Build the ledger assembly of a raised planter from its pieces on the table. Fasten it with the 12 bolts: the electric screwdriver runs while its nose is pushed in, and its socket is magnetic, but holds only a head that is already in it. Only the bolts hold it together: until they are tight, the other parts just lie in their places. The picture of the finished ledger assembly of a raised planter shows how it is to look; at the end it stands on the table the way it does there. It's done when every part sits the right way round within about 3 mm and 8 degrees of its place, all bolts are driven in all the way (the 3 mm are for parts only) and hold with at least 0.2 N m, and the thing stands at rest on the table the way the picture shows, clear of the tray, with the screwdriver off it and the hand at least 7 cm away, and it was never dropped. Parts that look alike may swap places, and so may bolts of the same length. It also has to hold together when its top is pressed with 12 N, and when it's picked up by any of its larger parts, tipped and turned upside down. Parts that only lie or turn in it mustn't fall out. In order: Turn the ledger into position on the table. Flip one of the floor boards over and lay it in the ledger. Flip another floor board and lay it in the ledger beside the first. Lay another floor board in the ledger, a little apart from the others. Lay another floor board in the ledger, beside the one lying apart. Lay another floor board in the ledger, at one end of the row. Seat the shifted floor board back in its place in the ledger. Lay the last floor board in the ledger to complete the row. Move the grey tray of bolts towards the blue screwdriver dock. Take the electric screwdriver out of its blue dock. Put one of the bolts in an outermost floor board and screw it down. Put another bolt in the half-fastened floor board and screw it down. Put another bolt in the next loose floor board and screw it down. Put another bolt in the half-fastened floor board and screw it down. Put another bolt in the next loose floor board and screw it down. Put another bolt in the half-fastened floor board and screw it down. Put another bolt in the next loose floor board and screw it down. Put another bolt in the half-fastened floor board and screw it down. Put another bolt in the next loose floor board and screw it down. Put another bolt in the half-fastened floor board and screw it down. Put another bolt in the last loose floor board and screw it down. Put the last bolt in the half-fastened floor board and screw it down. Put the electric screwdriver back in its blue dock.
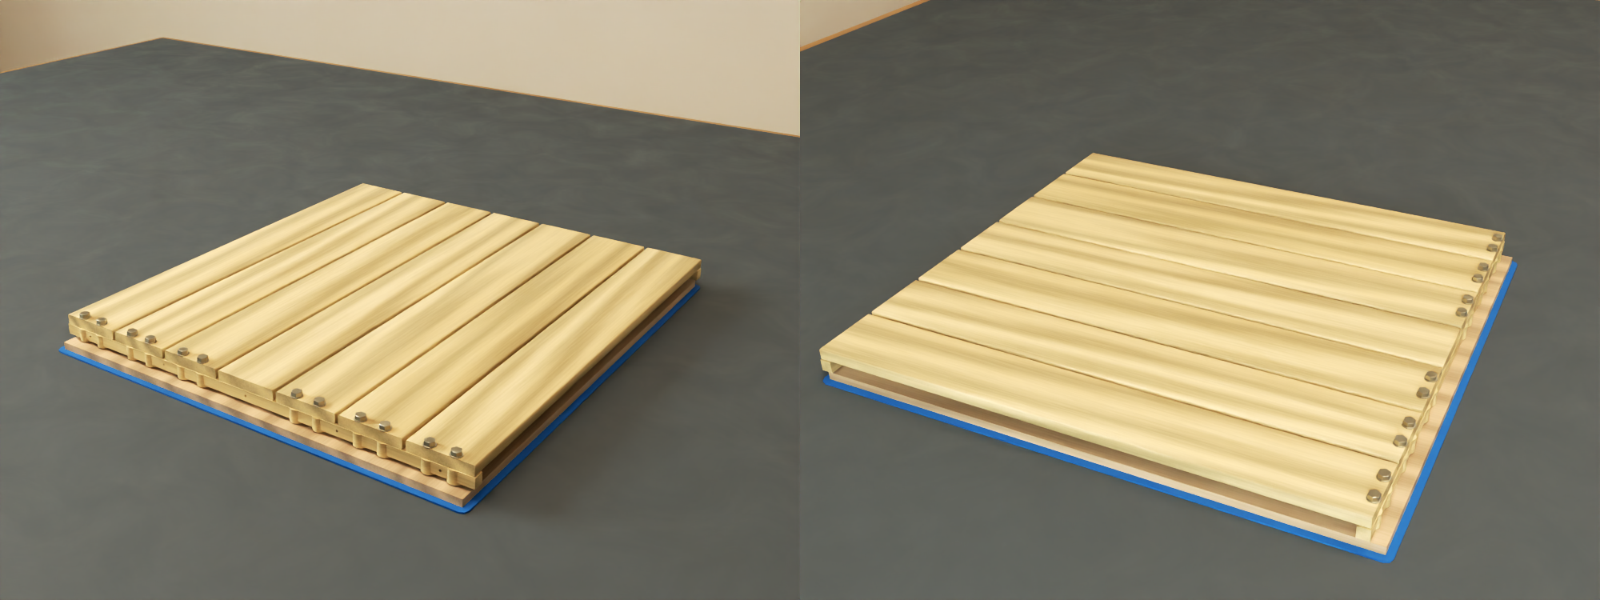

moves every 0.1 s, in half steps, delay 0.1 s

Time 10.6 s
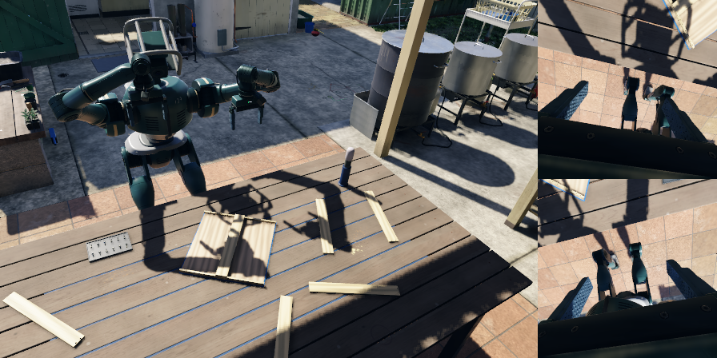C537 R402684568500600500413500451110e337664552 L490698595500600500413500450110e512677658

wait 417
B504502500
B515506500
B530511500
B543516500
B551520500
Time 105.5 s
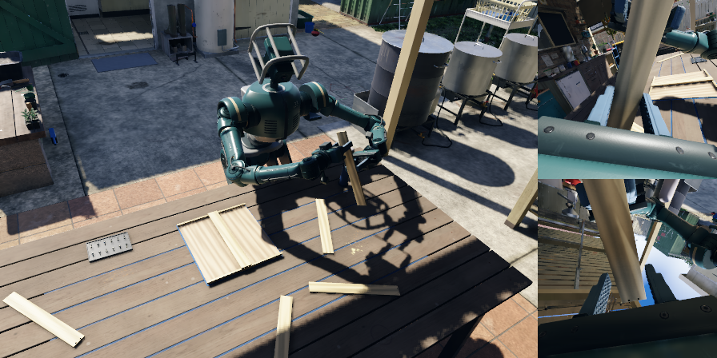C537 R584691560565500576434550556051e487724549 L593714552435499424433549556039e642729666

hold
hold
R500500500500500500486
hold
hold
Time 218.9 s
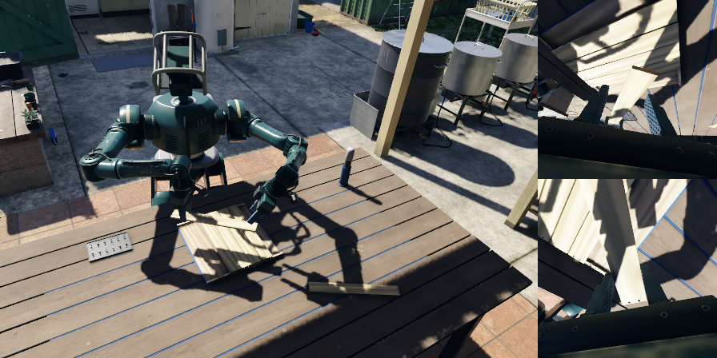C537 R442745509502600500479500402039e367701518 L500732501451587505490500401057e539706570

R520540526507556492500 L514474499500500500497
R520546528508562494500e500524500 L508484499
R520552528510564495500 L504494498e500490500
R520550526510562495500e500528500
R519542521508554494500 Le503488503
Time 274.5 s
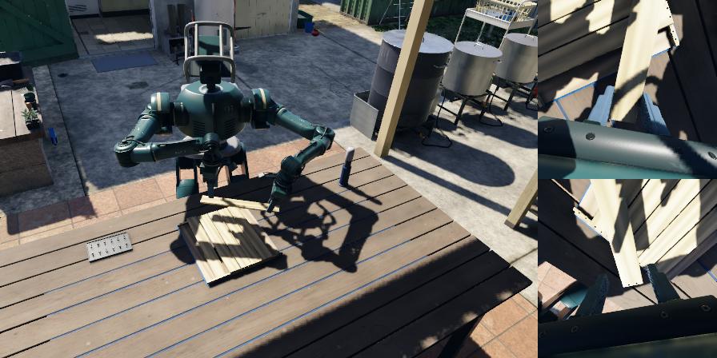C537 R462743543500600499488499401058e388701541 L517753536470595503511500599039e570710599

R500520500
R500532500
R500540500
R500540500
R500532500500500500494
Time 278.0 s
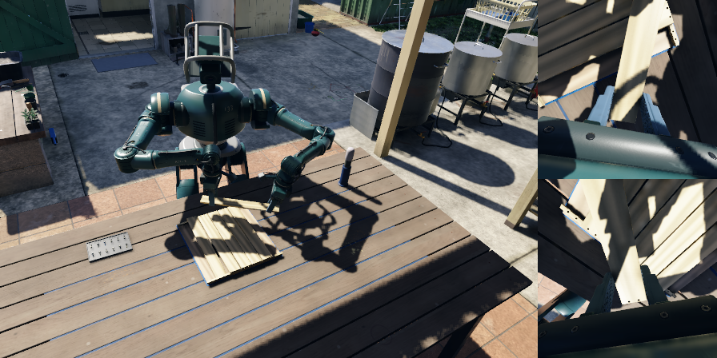C537 R462755543501600500488500401039e387708541 L517753536470595503511500599043e570710599

L500500500500500500509
hold
L502498501
L504488501
R502500501 L507478498
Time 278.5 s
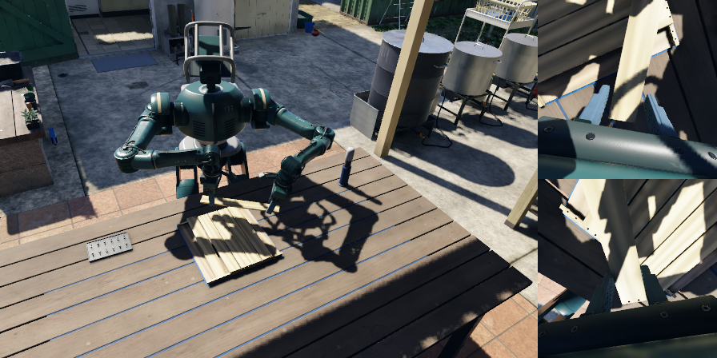C537 R462755543500600500488500401039e387708541 L517753536470595503511500599052e570710599

R509500502500506500500 L511466499
R519502503499514502500 L516456500
R534506503497526503500 L524448505500500500505
R549508505496538505500 L534448513
R566512507492550506500 L547454525
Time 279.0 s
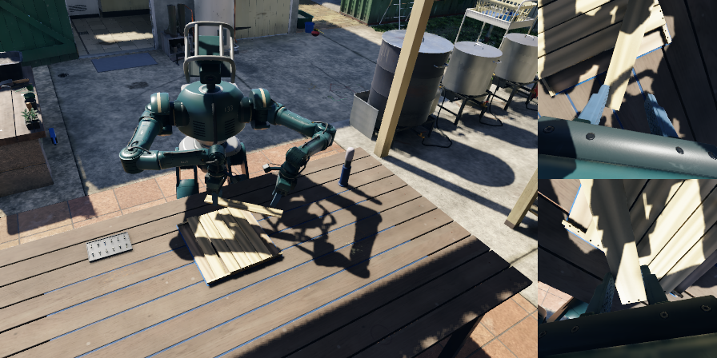C537 R467755544499600499475498403039e391708541 L521743537470595503512500599057e571707600

R578514507491558508500 L558462534500500500497
R583520508490562505500 L565474544
R583526508490564505500e595500519 L573480550
R574526509489556504500 L569488549e527492560
R563522507489548504500 L558494543
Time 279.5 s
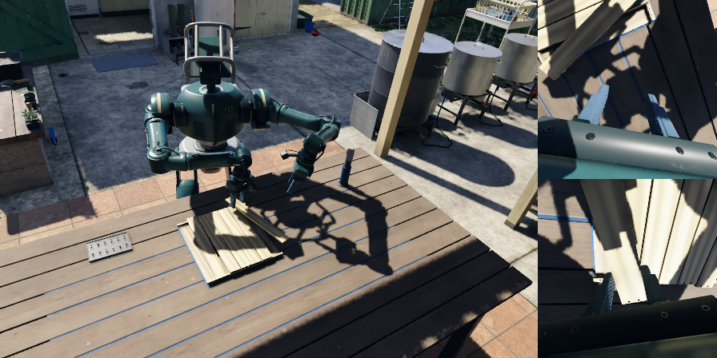C537 R487761545490599494429489430039e415708543 L538735547470595503511501599054e577704611

R546518505492536501500 L542496531
R531516503494524500500 L530502521
R517510502497512500500 L519500511
R507504501
hold
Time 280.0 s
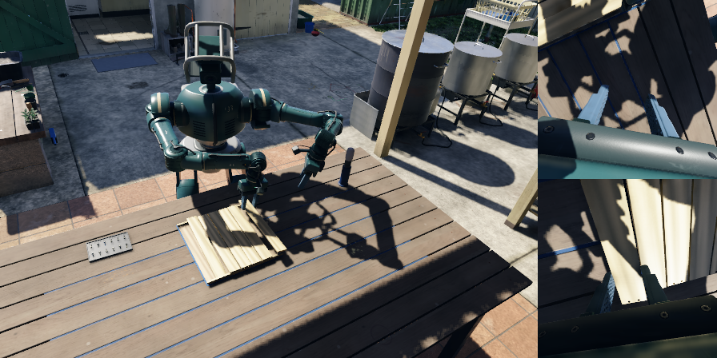C537 R496765546486599492415484450039e428709548 L547734553470595503511500599054e581703621

hold
hold
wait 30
R499502502500502500500
R495506503
R493512505
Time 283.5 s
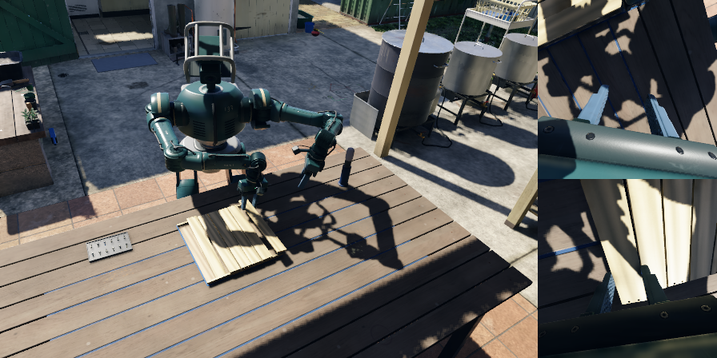C537 R496765546486599492415484450039e428709548 L546734553470595503511500599054e581703621

R491516508
R491516508500502500500
R492512506
R495506503
R499502502
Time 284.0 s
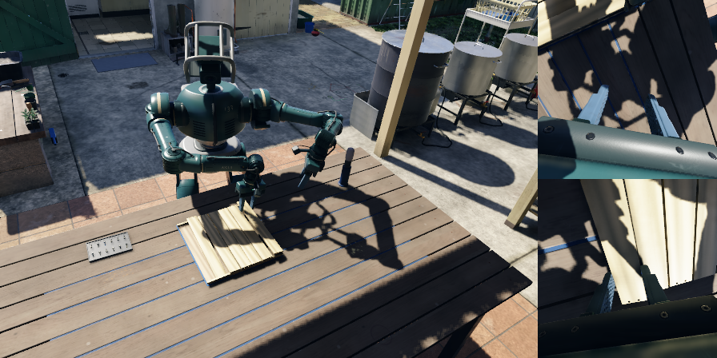C537 R494768548486599492414484451039e426711547 L546734553470595503511500599054e581703621

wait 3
R500500500
R500504500
R498506499
R498508499
R500508500
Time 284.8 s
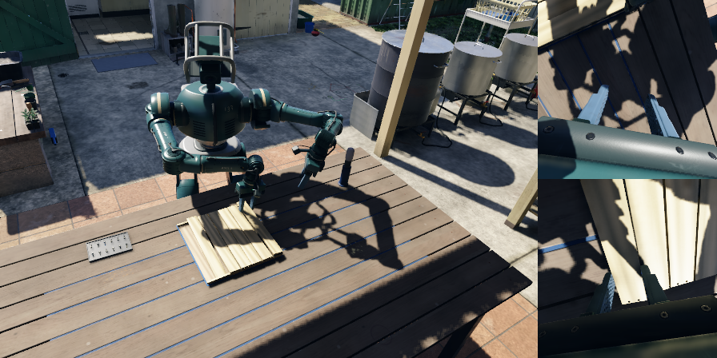C537 R494769548486599492414484451039e426712547 L546734553470595503511500599054e581703621

R500508500
R500508500500500500500
R500500500
hold
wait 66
R500500500500500500514
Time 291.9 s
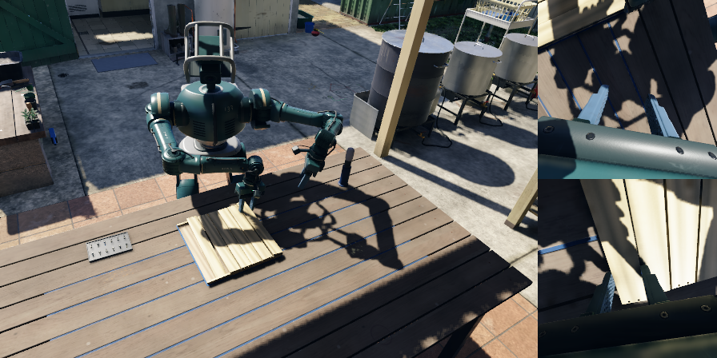C537 R494770548487599492414484451039e426712547 L546734553470595503511500599054e581703621

hold
R500500500500500500503
hold
hold
hold
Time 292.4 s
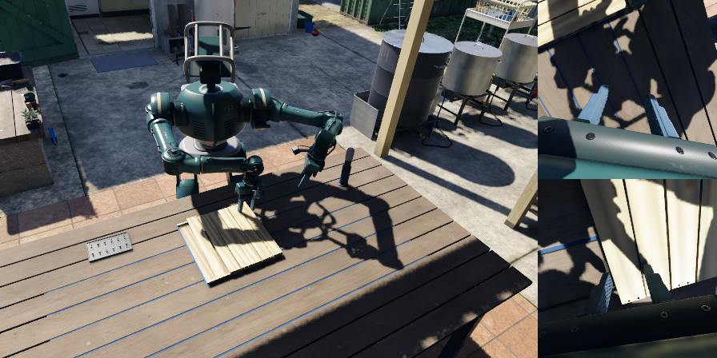C537 R494770548487599492414484451047e426712547 L546734553470595503511500599054e581703621

hold
R500498500
R500494500
R500484500
R500472500
R496458499
R491448498
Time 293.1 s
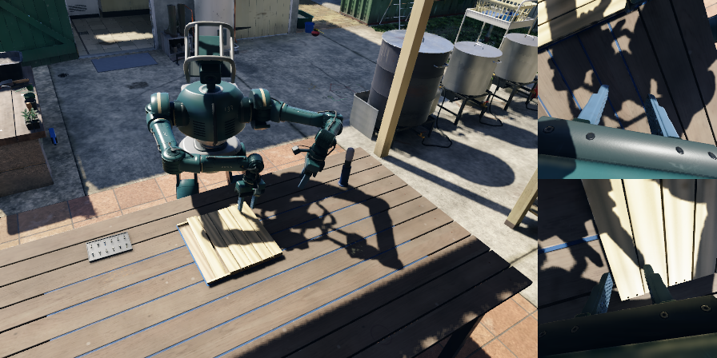C537 R494767548487599492414484451047e426711547 L546734553470595503511500599054e581703621

R478446492501500498500
R464450487503500497503
R442466479504500495500
R426484475504500495500
R414500471502500494500e402502479
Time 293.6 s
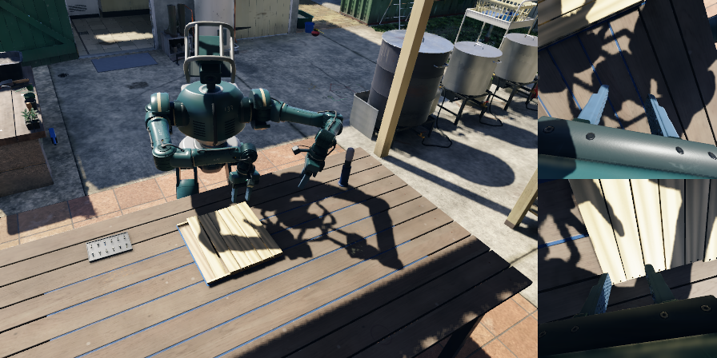C537 R487755545489599493414487451050e417706544 L546734553470595503511500599054e581703621

R410508469504500493504 Le500500500
R408514468505500494500
R408516468505500494500
R410526469504500495500
R411526471505500494500
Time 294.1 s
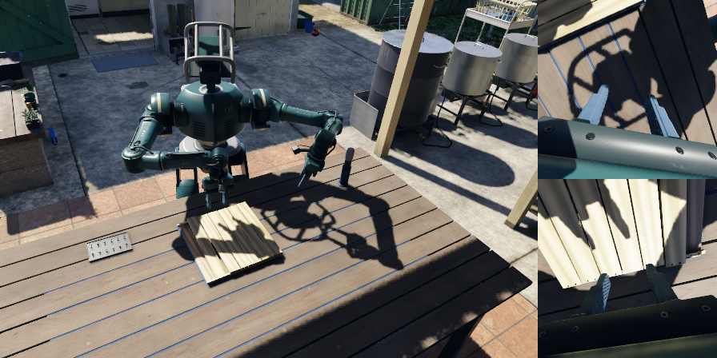C537 R463757537495600496413494450054e391708541 L546734553470595503511500599054e581703621

R422526474504500495500
R433522479502500494504
R452518485
R467512490501500498500
R484506494
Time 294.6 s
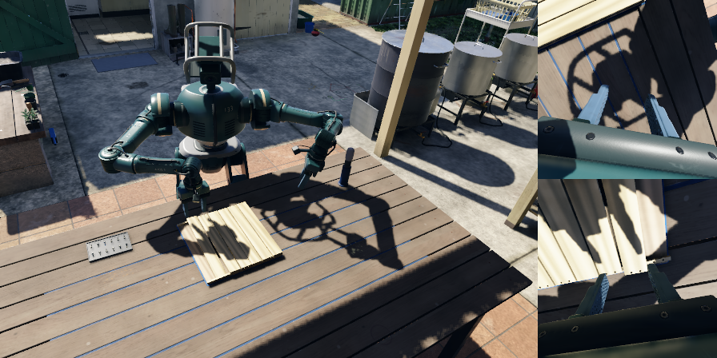C537 R444763531500600499413500450058e370712545 L546734553470595503511500599054e581703621

hold
hold
hold
R500500500500500500503
hold
R500500500500500500494
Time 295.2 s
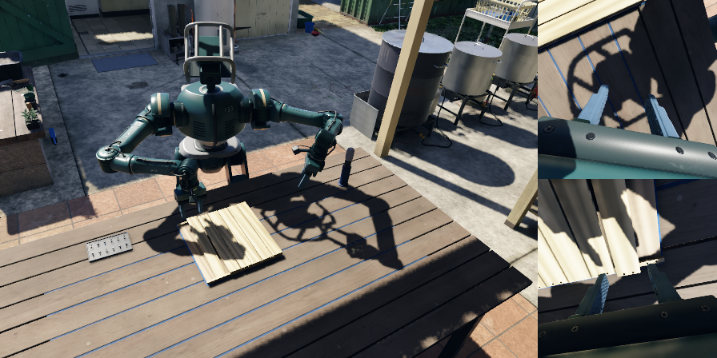C537 R442763531500600499413500450061e368712546 L546734553470595503511500599054e581703621

hold
hold
R500500500500500500504
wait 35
R499502502
R496506505
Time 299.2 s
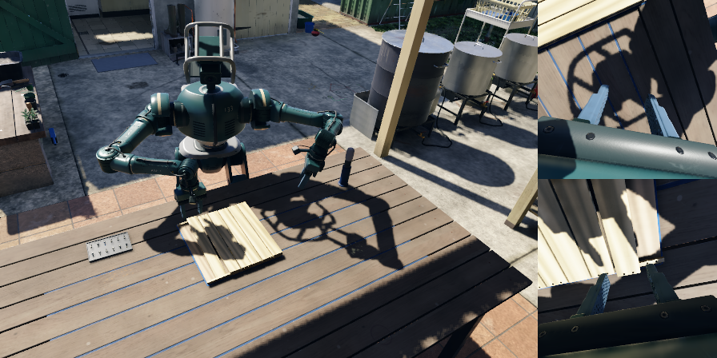C537 R442763531500600499413500450055e368712546 L546734553470595503511500599054e581703621

R494512510
R491516513
R491518513
R492516512
R495512509
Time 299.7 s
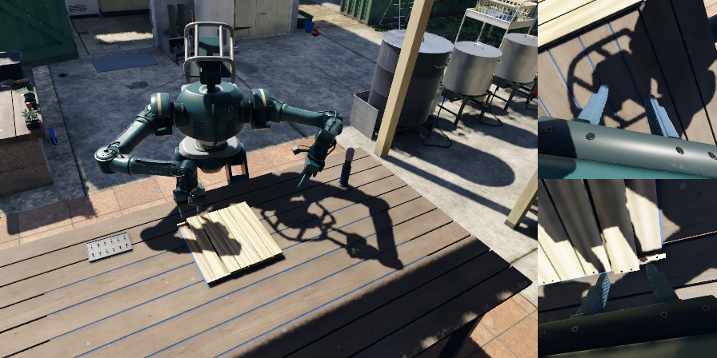C537 R440767534500600499413500450055e366714547 L546734553470595503511500599054e581703621

R496508505
hold
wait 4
R499502502
R499506502
R499510502
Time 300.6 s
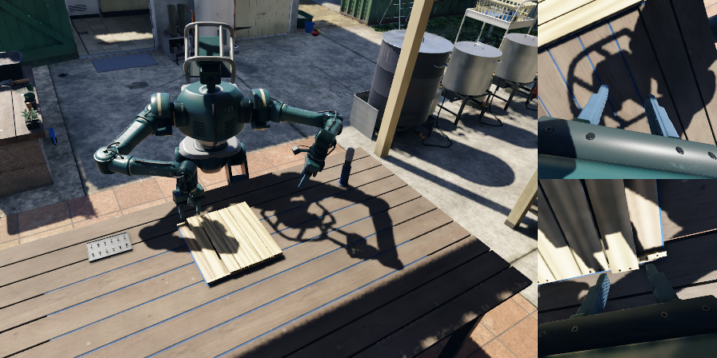C537 R440768534500600499413500450055e365715547 L546734553470595503511500599054e581703621

R500510500
R500508500
R500508500
hold
hold
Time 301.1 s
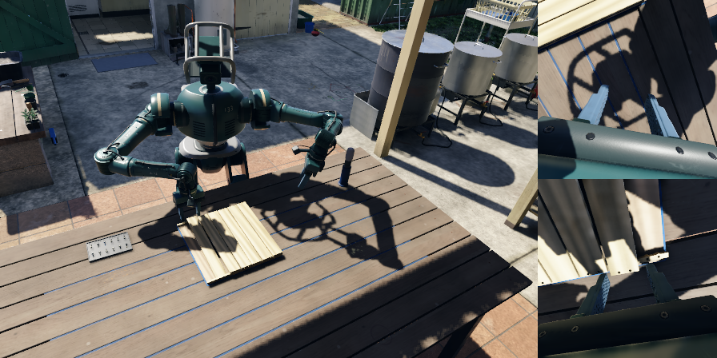C537 R440771534500600499413500450055e365716547 L546734553470595503511500599054e581703621

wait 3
R498500499
R495500496
R490500494
R485498493
R482498490500502500500
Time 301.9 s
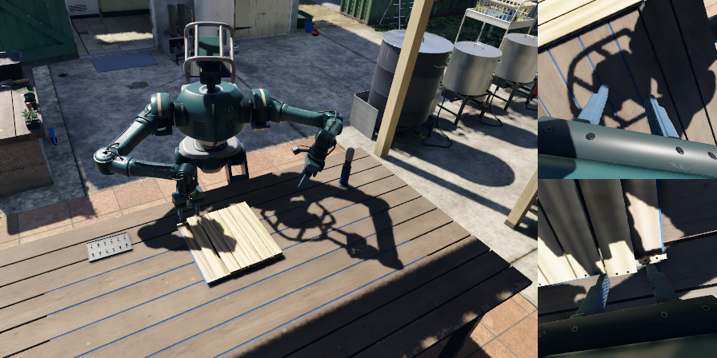C537 R438771533500600499413500450055e363716548 L546734553470595503511500599054e581703621

R481500489
R481500489
R482500490
R485500493
R491500495
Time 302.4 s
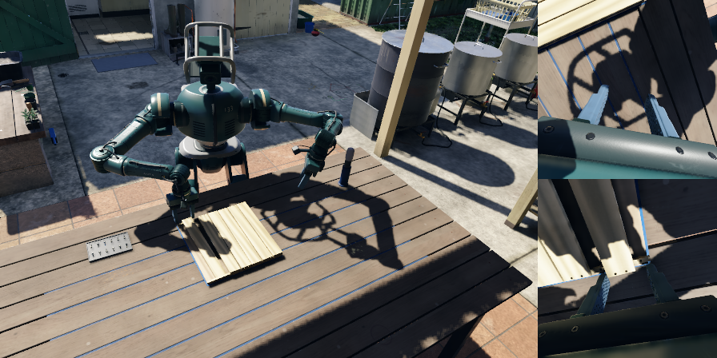C537 R434771531500600499413500451055e360715550 L546734553470595503511500599054e581703621

R497498497
R504494501
R510488501e508488494
R513484498500498500500
R515484486502498501500
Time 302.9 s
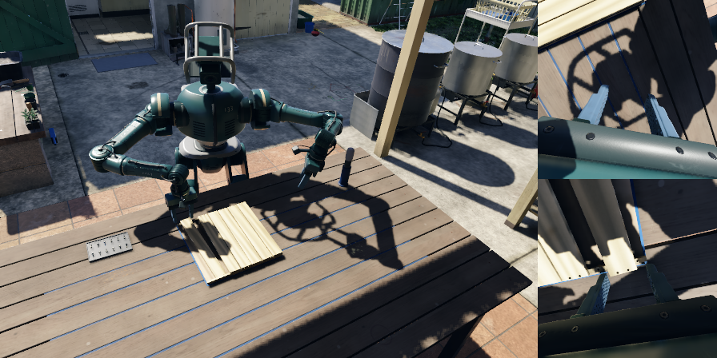C537 R434769531500600499413500451055e360714549 L546734553470595503511500599054e581703621

R521490476502496501500
R525496466503494503500
R526500461503492503500
R524500463504494501500
R518502473503496500500
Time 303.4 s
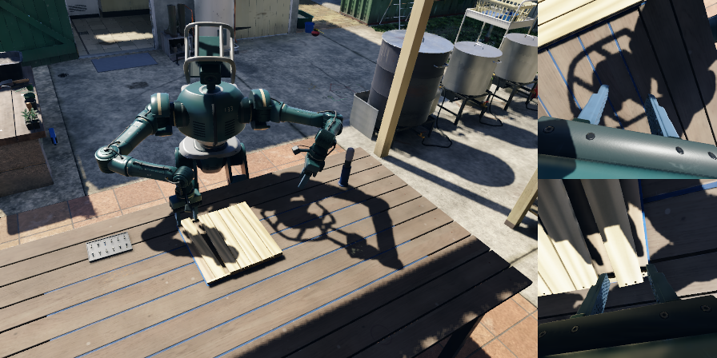C537 R439767524499600501415499447055e368713546 L546734553470595503511500599054e581703621

R512500484
R504500493
hold
hold
hold
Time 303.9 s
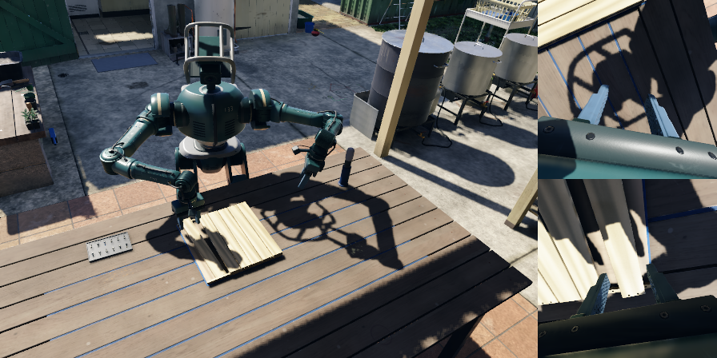C537 R442767520499600503416500445055e371713545 L546734553470595503511500599054e581703621

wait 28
R500504500
R500506500
R500510500499498502500
R500512500
R502514501
R500512500
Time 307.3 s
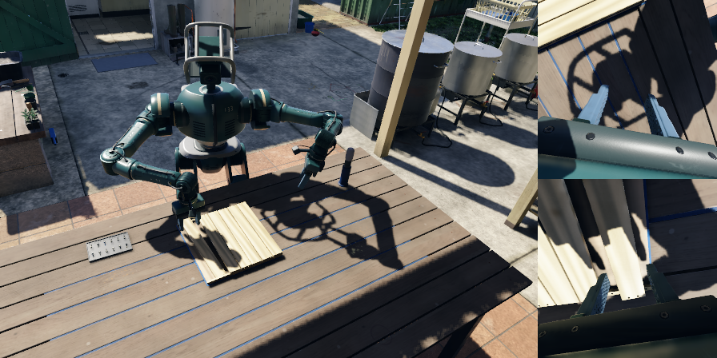C537 R442769520498600502417499445055e372714545 L546734553470595503511500599054e581703621

R500508500
hold
hold
hold
R500500500
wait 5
R500500500500500500487
hold
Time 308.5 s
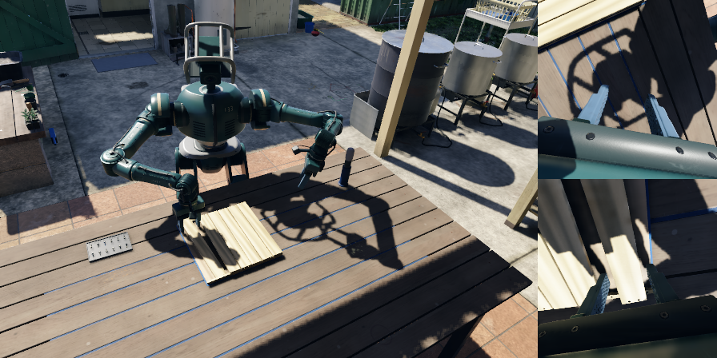C537 R442771520498600502417499445055e372715545 L546734553470595503511500599054e581703621

hold
hold
R500500500500500500486
hold
hold
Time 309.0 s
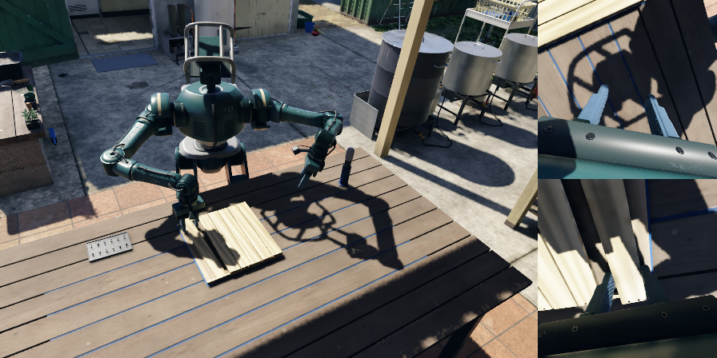C537 R442771520498600502417499445040e372715545 L546734553470595503511500599054e581703621

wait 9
R500498500
R499496502
R500490503
R499482504
R499474502
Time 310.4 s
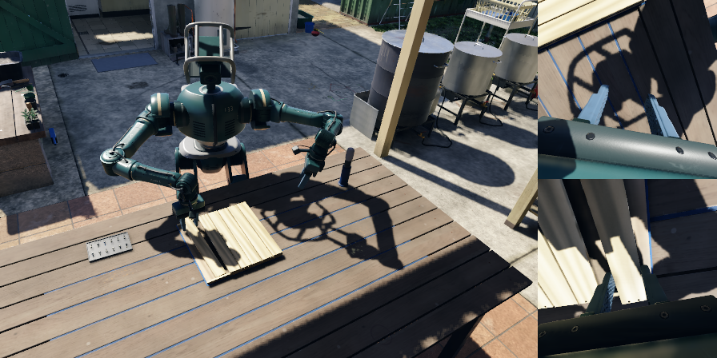C537 R442770520498600502417499445039e371715545 L546734553470595503511500599054e581703621

R500470500
R507474498501502496500
R517480496504504490500
R528492492505508485500
R533502492506508484500
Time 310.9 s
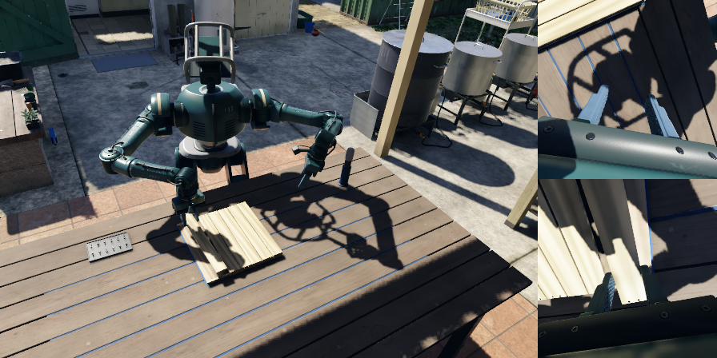C537 R444763520502600504416504446039e371712545 L546734553470595503511500599054e581703621

R531504492505508485500
R521504494501504490500e504500498
R510502498500502494500
R503500500
hold
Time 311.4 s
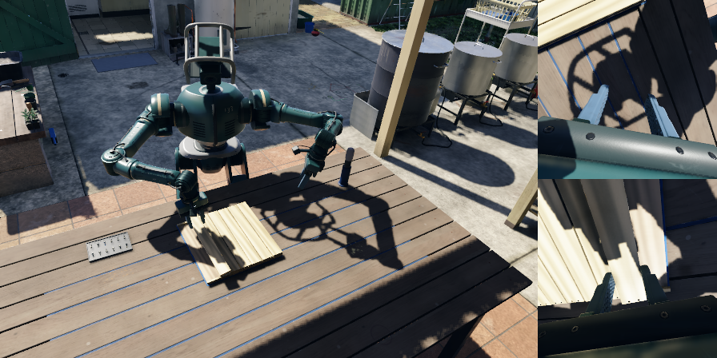C537 R449764519511599506414513451039e373714544 L546734553470595503511500599054e581704621

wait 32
R500504503
R498508506
R495514509
R495516512
R495516512
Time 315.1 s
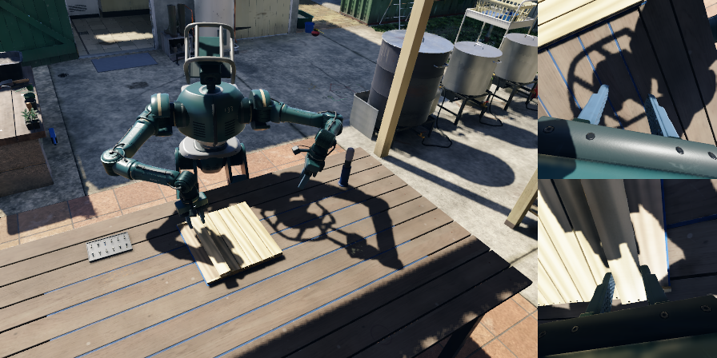C537 R449766520512599506414513451039e372715545 L546734553470595503511500599054e581704621

R498512509
R497506503
R499502502
hold
hold
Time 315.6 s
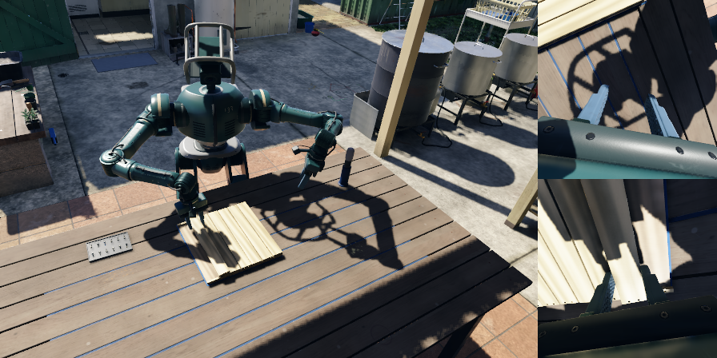C537 R448768522512599506414513451039e371716545 L546734553470595503511500599054e581704621

hold
R500502500
R500504497
R500508497
R500508500
R500508500
R500508500
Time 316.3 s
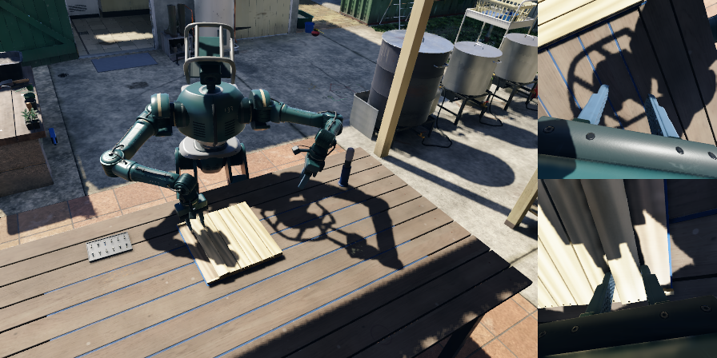C537 R448770521512599506414513451039e371716545 L546734553470595503511500599054e581704621

R500500500
hold
hold
hold
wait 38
R500500500500500500514
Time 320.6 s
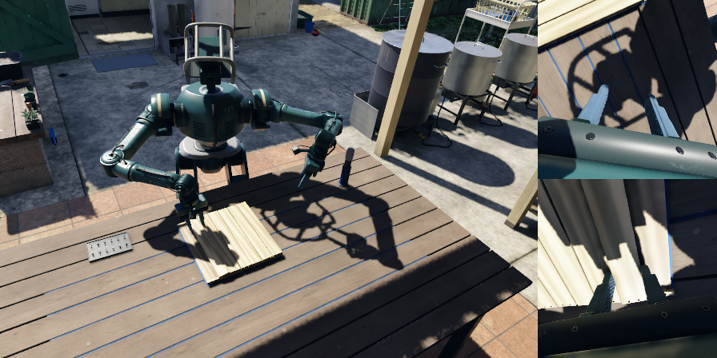C537 R448770521512599506414513451039e371717545 L546734553470595503511500599054e581704621

hold
R500500500500500500507
hold
hold
hold
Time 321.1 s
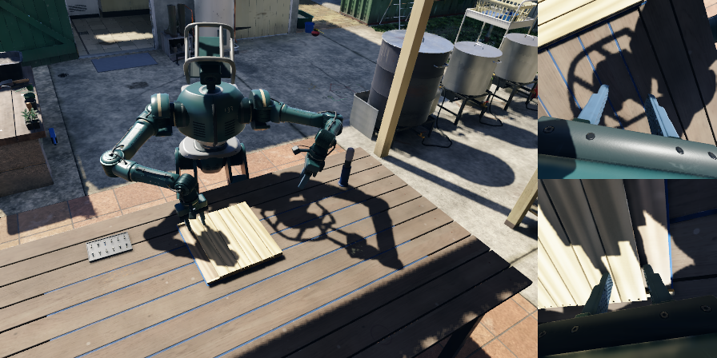C537 R448770521512599506414513451046e371717545 L546734553470595503511500599054e581704621

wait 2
R500498500
R500492500
R500482500
R500470500
R500456500
R500448500
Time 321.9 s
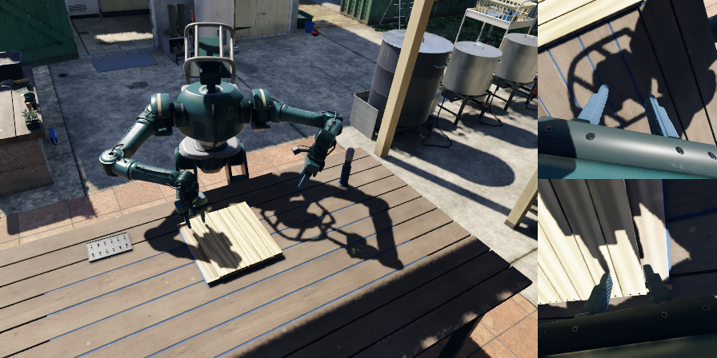C537 R448765521512599506414513451046e371715545 L546734553470595503511500599054e581704621

R500448500
R500456500
R500468500
R500482500
hold
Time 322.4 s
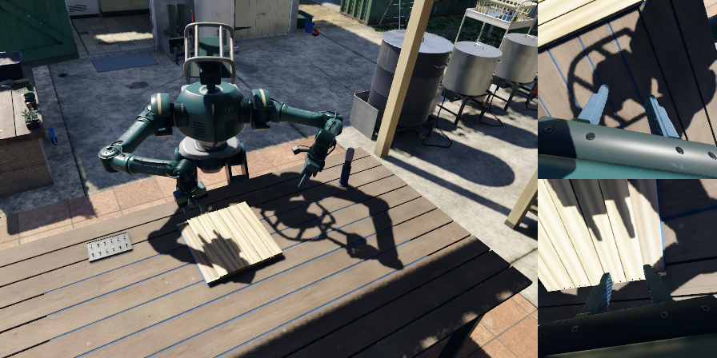C537 R448754521512599506414513451046e371710544 L546734553470595503511500599054e581704621

hold
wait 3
B499498502
B498496504
B497494506
B496492508
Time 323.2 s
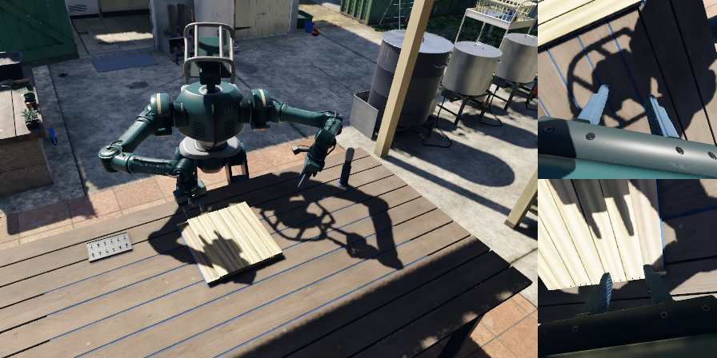C537 R448754522512599506414513450046e371710544 L546734554470595503511500599054e580704622

B494490511
B493488513
B492487515
B491485517
B490482520
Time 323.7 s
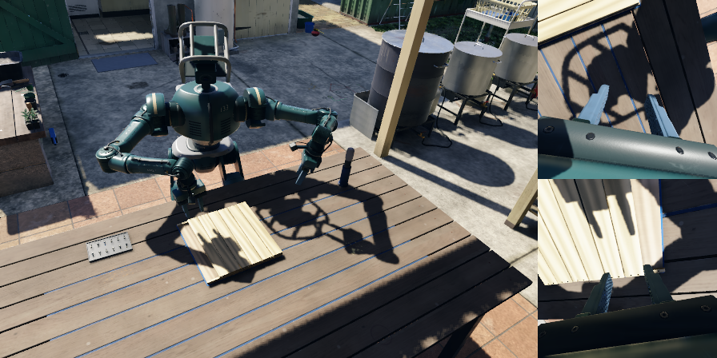C537 R447754524511599507417513446046e369710542 L543734560470595502506500600054e573704631

B489480522
B489478523
B488477525
B486475527
B485473529
